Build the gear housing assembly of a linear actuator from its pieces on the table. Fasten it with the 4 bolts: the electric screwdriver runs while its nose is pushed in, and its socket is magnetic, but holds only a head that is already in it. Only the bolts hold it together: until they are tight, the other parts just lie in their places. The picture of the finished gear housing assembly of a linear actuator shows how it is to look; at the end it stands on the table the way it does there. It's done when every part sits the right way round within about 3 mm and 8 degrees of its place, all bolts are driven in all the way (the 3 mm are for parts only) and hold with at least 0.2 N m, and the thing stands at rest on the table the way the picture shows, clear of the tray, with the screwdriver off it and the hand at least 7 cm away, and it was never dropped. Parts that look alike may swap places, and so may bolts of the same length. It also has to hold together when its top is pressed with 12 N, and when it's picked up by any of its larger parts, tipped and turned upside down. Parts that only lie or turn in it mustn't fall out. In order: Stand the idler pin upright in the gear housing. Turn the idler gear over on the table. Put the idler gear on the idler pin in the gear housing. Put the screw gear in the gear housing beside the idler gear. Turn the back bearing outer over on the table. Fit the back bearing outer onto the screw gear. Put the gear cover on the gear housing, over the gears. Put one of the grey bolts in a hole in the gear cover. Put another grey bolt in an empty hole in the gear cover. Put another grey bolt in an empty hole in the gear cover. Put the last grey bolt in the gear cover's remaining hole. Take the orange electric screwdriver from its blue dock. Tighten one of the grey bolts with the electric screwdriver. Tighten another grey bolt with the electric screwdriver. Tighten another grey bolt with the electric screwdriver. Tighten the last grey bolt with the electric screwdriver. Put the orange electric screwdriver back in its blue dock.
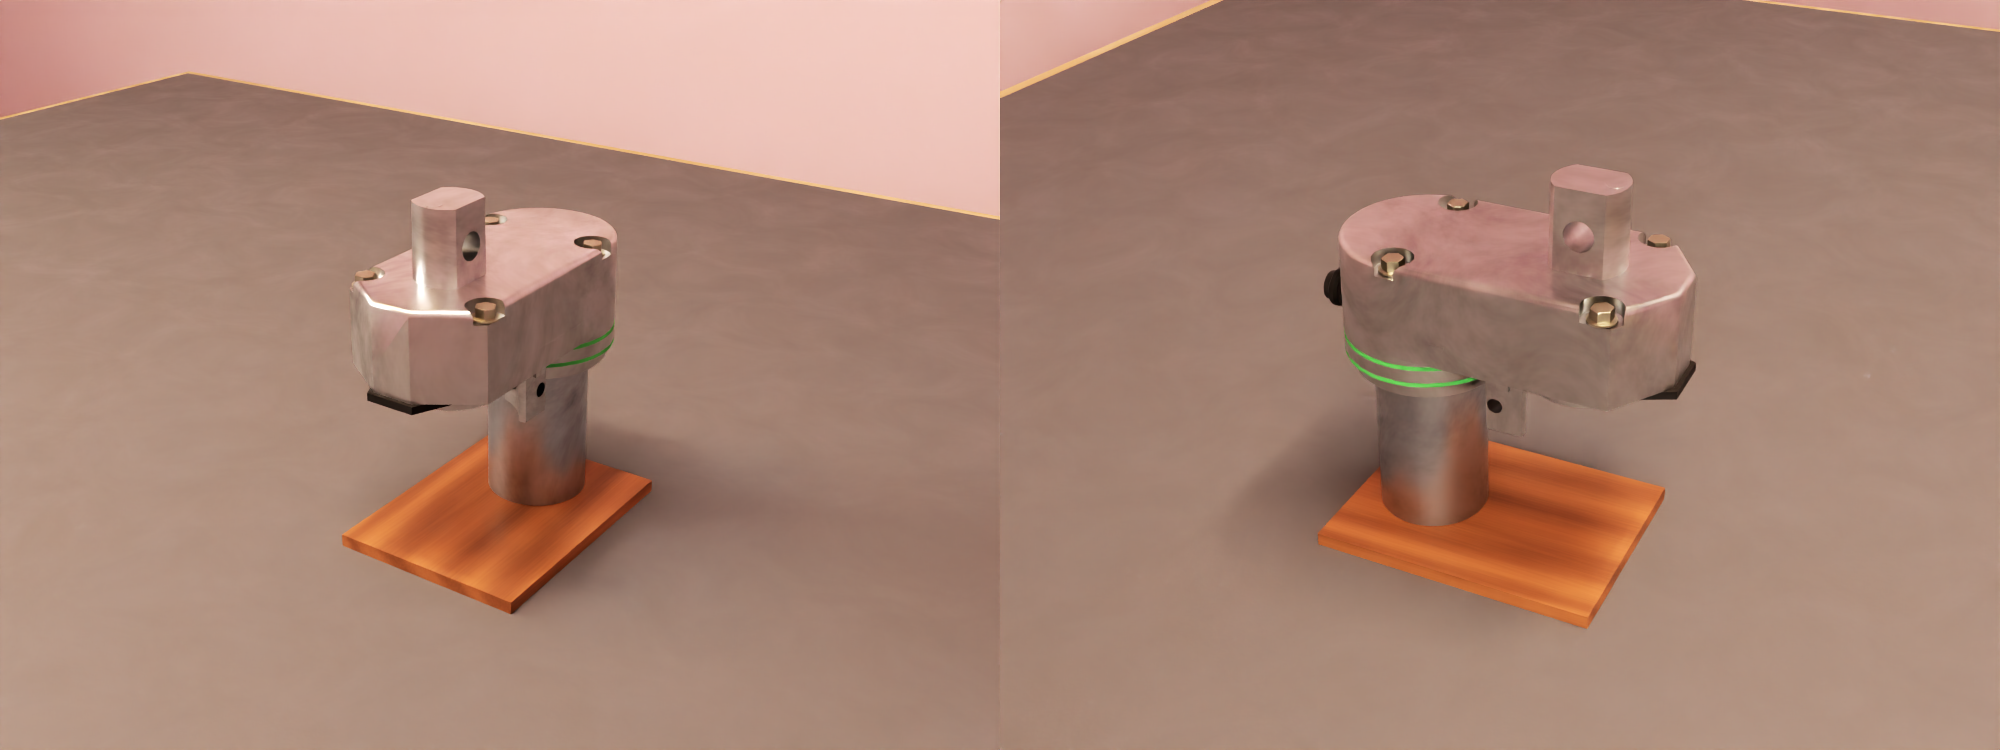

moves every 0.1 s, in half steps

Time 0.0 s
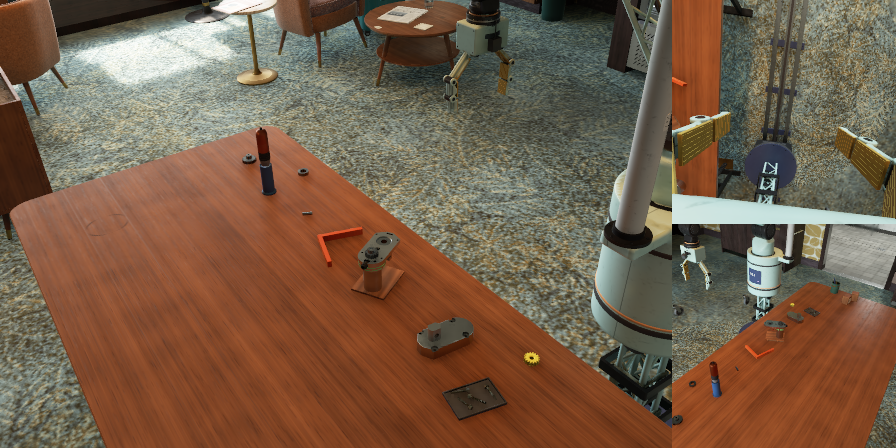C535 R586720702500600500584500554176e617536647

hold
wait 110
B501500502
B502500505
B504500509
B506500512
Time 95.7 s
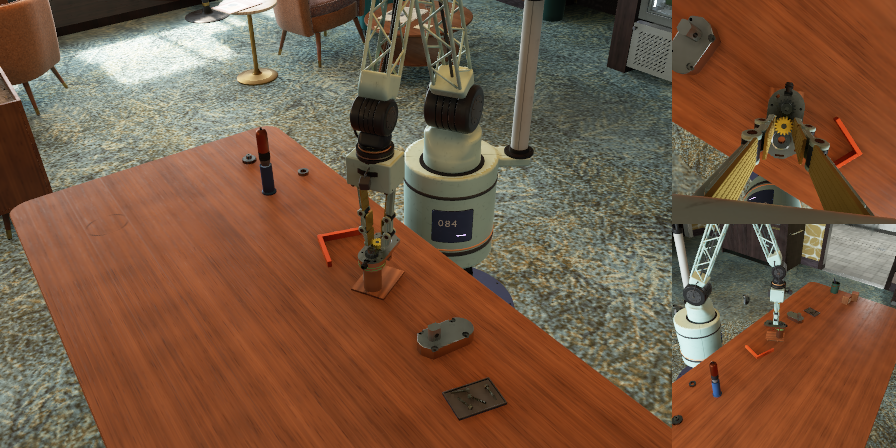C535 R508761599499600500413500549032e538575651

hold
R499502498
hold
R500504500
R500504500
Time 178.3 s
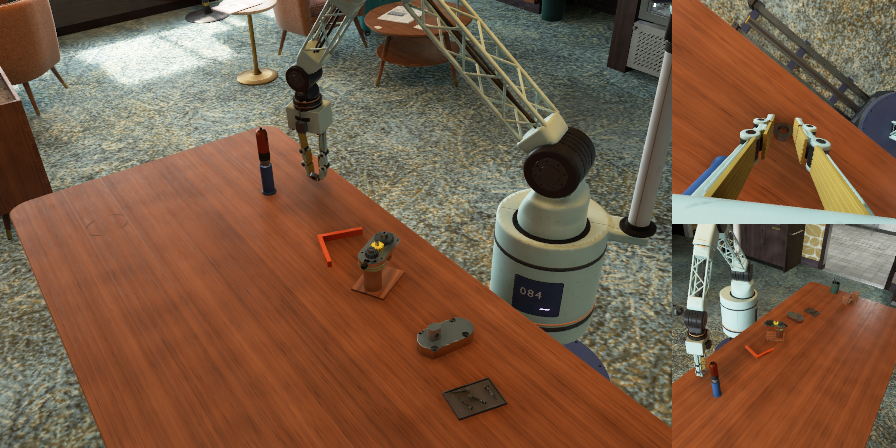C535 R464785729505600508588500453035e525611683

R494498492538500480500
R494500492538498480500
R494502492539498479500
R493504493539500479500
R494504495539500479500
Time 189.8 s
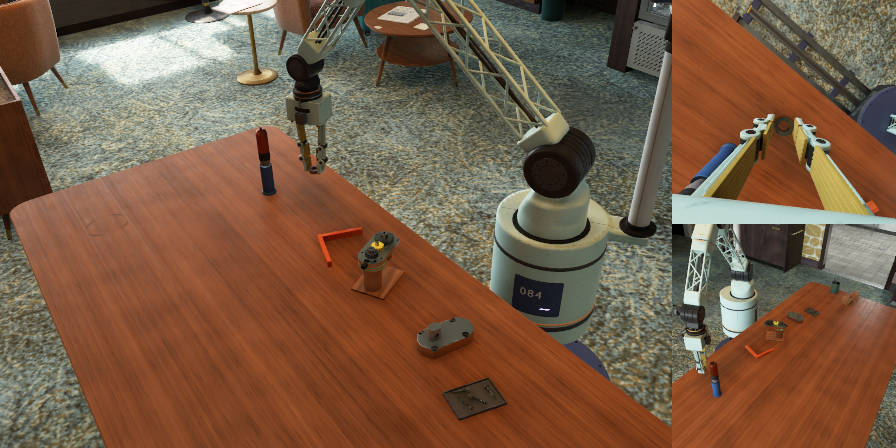C535 R462776727500600500589500454035e530606681

R497402500
R499402498
R500410500
R501422502
R501442502
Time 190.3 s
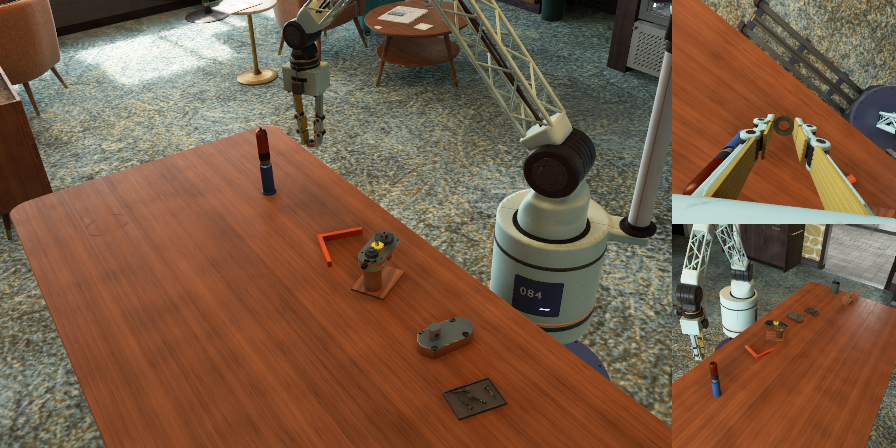C535 R462752727500600500589500454035e540596675

R500462500
R498482501
hold
hold
hold
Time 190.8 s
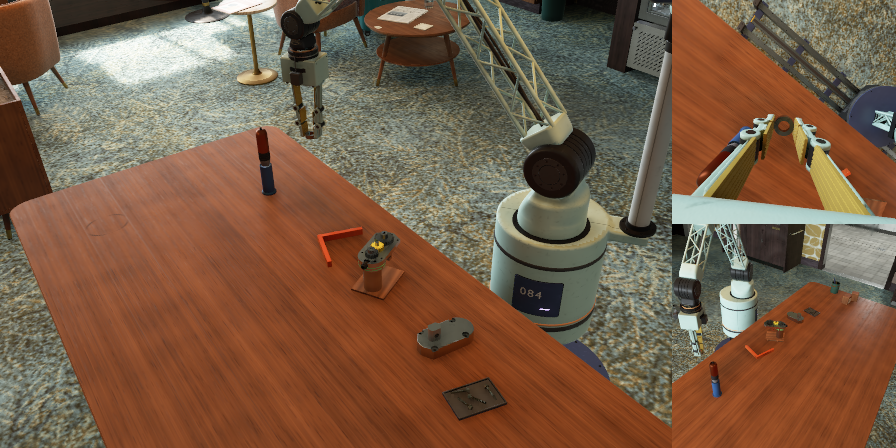C535 R462747727500600500589499454035e541594674

hold
hold
B501501500
B504506501
B509513504
R502498499 B515522506
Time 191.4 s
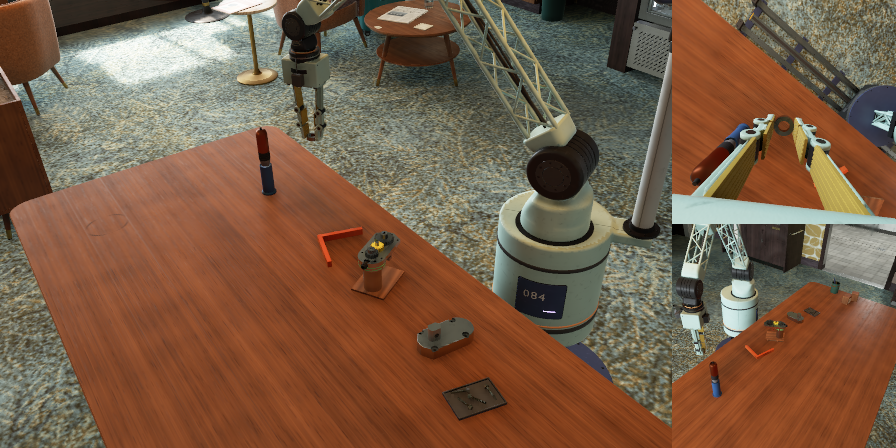C535 R464747723501600499589499455035e543595671

B521530508
B527537509
B531543511
B535548512
B539552514
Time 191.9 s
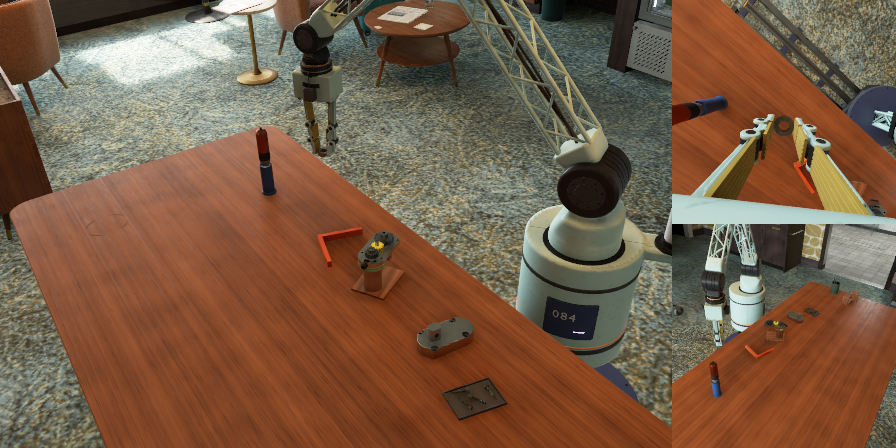C535 R474747694501600500591499458035e554594648

B542555515
B543557515
B545557515
B546556515
B545555515
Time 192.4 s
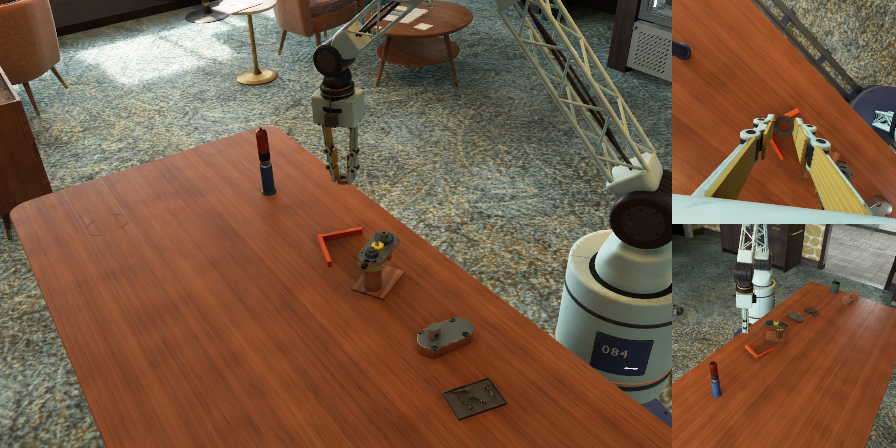C535 R489747654501600500593499463035e571594612

B543552514
B541547513
B538542512
B533537511
B528531509
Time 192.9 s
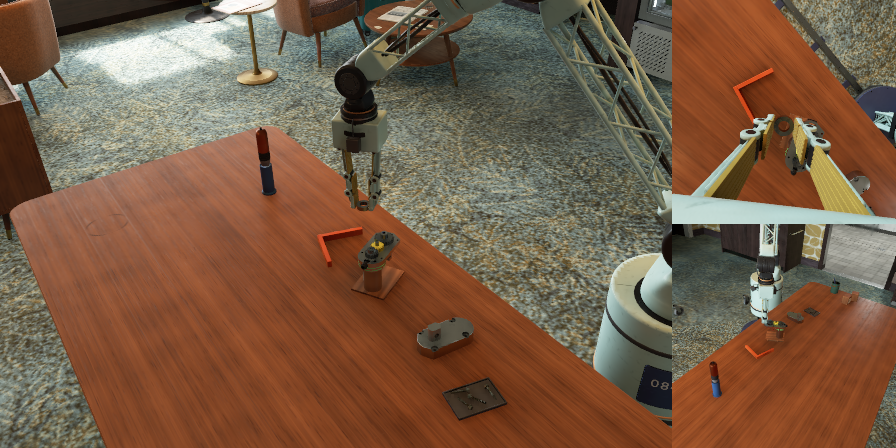C535 R502747621500600501594500467035e586594581

B522524507
B516517505
B509509503
hold
hold
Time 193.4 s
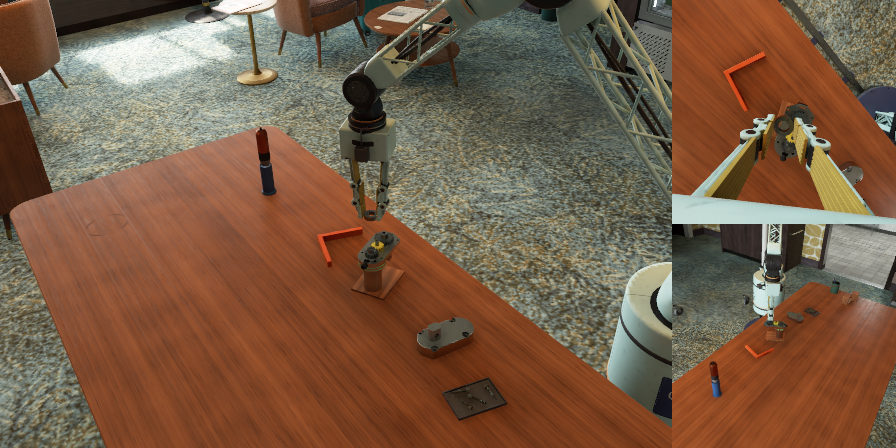C535 R505747611500600500595500468035e592594570

hold
hold
hold
hold
hold
hold
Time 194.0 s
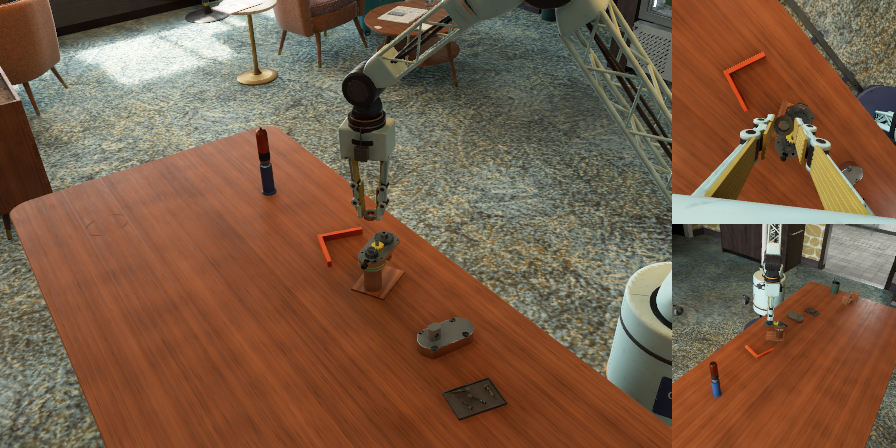C535 R505747612500600500595500468035e591594571

hold
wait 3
R502502499500504500500
R503504498500508500500
R508508497500514500500
R511510495500522500500
